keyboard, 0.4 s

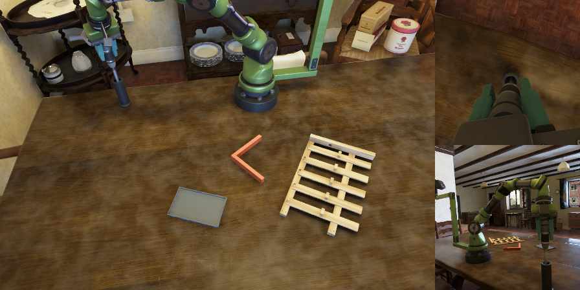R -393 531 905, -18 95 25, 81 0 59, 34. Camera 1508, -3 74 67, 100 4 0

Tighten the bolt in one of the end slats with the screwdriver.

> d11 r41 s11 q2 x34
